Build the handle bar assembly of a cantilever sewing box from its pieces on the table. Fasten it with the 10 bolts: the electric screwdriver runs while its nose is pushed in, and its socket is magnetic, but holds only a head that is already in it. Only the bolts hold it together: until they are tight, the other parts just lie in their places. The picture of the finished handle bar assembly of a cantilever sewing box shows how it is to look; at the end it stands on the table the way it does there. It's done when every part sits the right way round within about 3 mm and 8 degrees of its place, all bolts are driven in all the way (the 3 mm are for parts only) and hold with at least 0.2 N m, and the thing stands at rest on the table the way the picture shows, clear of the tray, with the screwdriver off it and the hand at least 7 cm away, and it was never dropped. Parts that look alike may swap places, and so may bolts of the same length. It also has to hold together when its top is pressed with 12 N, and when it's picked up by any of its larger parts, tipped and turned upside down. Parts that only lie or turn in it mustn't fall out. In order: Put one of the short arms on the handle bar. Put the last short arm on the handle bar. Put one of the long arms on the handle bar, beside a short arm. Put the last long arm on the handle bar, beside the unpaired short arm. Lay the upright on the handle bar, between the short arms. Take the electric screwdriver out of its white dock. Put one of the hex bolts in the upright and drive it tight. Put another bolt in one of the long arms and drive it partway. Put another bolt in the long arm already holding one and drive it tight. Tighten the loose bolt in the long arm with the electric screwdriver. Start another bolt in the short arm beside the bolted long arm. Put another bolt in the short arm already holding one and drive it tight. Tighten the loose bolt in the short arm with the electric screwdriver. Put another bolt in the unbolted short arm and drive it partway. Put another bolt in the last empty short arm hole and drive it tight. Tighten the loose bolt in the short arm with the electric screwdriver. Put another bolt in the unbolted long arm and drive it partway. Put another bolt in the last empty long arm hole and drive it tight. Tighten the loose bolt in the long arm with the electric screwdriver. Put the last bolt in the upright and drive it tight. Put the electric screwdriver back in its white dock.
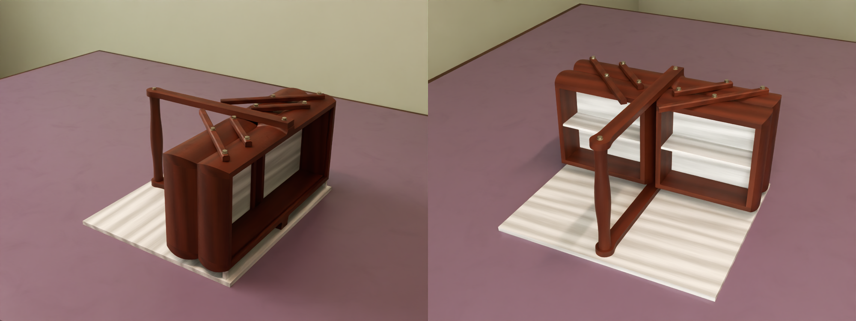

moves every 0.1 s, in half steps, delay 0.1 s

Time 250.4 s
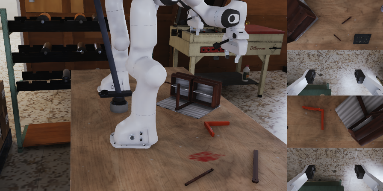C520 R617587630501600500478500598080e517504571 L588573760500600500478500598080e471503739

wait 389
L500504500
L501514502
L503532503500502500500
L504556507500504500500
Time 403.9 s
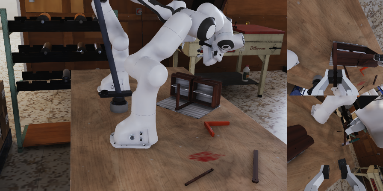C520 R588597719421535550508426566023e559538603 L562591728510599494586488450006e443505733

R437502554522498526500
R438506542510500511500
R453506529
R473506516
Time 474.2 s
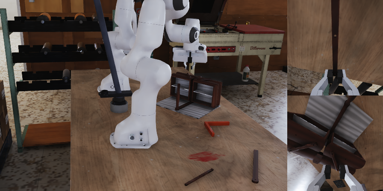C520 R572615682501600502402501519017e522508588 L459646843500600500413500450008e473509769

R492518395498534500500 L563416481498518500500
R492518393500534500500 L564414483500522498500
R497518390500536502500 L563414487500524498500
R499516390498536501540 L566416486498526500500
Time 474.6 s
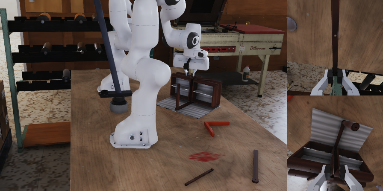C520 R570618662502600501408501540017e513504576 L470631839499600500409499459008e458504750

R502518393498534501540 L569418480498528500500
R507520397498534501540 L573424473500528498500
R515524399498534500538 L576438459500526498500
R522524398498534500500 L577456447498526500500
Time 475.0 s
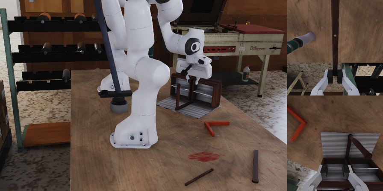C520 R571622636501600501424500565037e505502567 L486612834500600500402500480008e449504737

R527526400500534500500 L578474437498528500500
R531524401500536502500 L579488431498528500500
R536522400498536501500 L580496427498526500500
R541518401498534500500 L580496427498526500500
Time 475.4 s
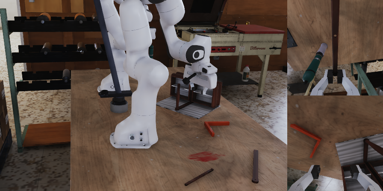C520 R576628615500600501443499582060e502502563 L502605821500600500400500499008e443506730

R543514404498534500500 L581498425498526500500
R545512404498536500500 L581500424499528498500
R545512404498536500500 L577504425499528498500
R545514404498534500500 L577502425498526500500
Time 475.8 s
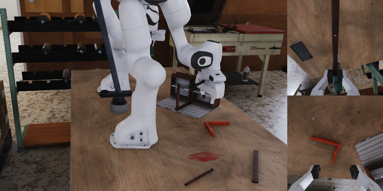C520 R583631596500600501464499593060e504502562 L517605808499600500401499516008e441506729

R547514405498534500500 L581500425500526500500
R547514403498534500500 L583498426500528500500
R546514398498536500500 L582498428499528498500
R539514396498536500500 L580500427499526498500
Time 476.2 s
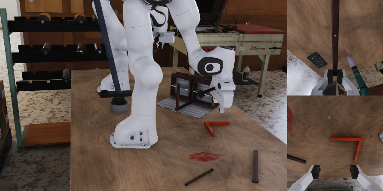C520 R594634574500600500492500600060e511503561 L535605790499600501407499537008e443506732

R526514397498536500500 L579502425498526500500
R509516397498534500500 L575502422498526500500
R487520396498534500500 L572502419498526500500
R470520400500534500500 L567502416499528498500
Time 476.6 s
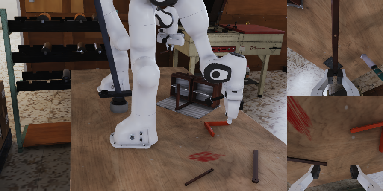C520 R599637555500600500515500599060e518504559 L550605776499600501415499552008e451504736

R453518408500536500500 L560502410499528498500
R444516412498536500500 L551502404498526500500
R440516413498536500500 L541502401498526500500
R438518412498534500500 L536504400498528500500
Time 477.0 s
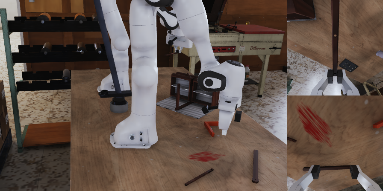C520 R590641532500600500543500590060e518504555 L564605755499600500428499570008e458503737

R438516412498534500500 L534502397498528500500
R437516414500532502500 L533502395500526500500
R438514412500528502500 L532500397500526500500
R437516414498522501500 L534502397498526500500
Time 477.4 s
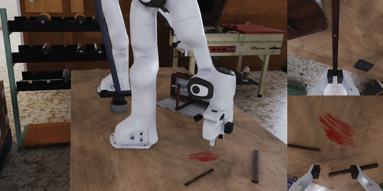C520 R576644513500600500564500577060e517504551 L571606734499600501444499583008e464502736

R437516414498518500500 L536502400498526500500
R445522424498512500500 L539504403498526500500
R461536443500506502500 L549506405498526500500
R478546464500502502500 L557512407498526500500
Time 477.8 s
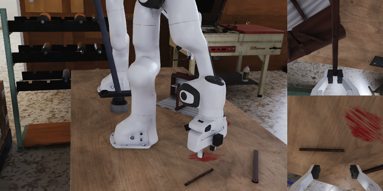C520 R563648496501600500574499568060e520505547 L579606713499600501460499592008e474503734

R490542483 L563518415500526500500
R497528495 L568522420500524498500
R502514500498500501500 L573524424499520498500
L575524424499518498500
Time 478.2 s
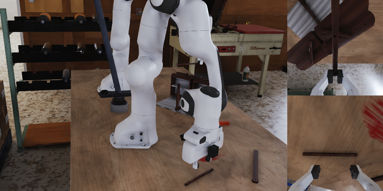C520 R560655491500600500574500567060e531509542 L592609694499600501478499598008e491507731

L576526428498514500500
L571530431498510500500
L558536440
L542538455499502498500
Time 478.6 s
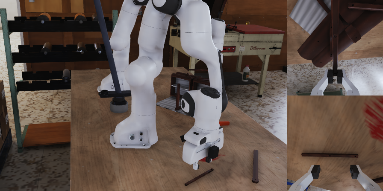C520 R560656491500600499575501567060e532510542 L605614680498600500488499599008e509516726

L522540477
L507536496
L501528502500500498500
L501516504
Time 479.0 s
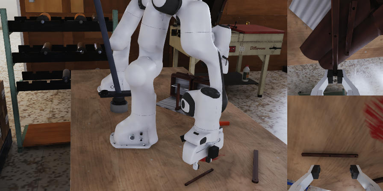C520 R560656491500600499574501567060e532510542 L612623672499600500490500599008e516522723

L500508502
hold
hold
hold
hold
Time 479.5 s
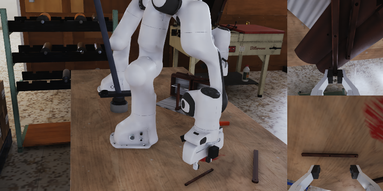C520 R560656491500600499574501567060e532510542 L612625672500600500490500599008e517523723

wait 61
L500500498
L502502492498500501500
L503502488
L503504486500500502500
L501504488
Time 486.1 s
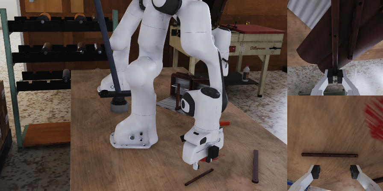C520 R560656491500600499574501567060e532510542 L613625671499600499490501599008e518524722

L500508494
L500508498
hold
L500504500
